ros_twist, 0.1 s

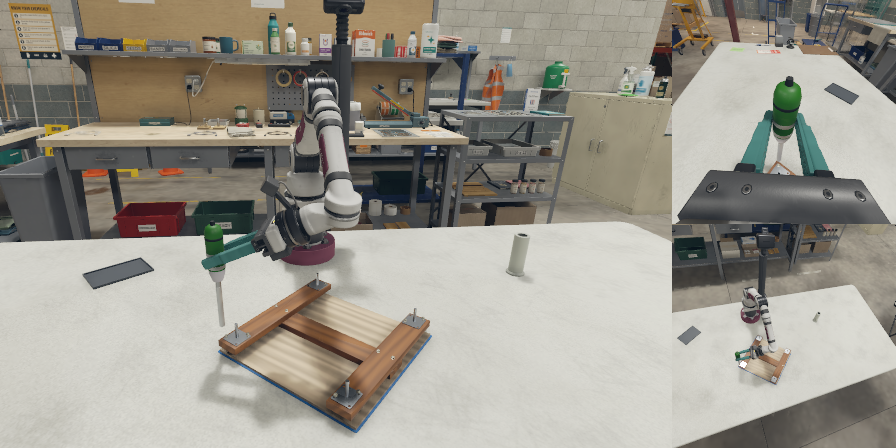R 435 -188 965, -16 -90 -41, -98 18 0, 31. Camera 1093 -66 1278, -92 13 -36, 13 99 2

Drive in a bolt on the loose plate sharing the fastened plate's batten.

twist: {linear: {x: -0.003, y: 0.006, z: -0.012}, angular: {x: 0.00, y: 0.00, z: 0.00}}
gripper: {position: 0.000}
